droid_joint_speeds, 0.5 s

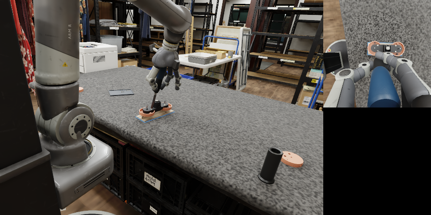R joints -5 -2 -17 114 -5 81 -30, 479 -8 173, 8 29 -95, 98 -21 1, 19, tips 0 -18 174, 30 3 177, 0 24 176, -30 95 176. Torso joints 535. Base. Camera -186 -488 427, 76 52 -40, 59 -81 7

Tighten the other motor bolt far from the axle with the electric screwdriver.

[0.00, 0.00, 0.00, 0.01, 0.01, -0.02, 0.01, 0.97, 0.000, 0.000, 0.000, 0.000, 0.000, 0.000, 0.000, 0.000, 0.000, 0.000, 0.000, 0.000, 0.000, 0.000, 0.000, 0.000]
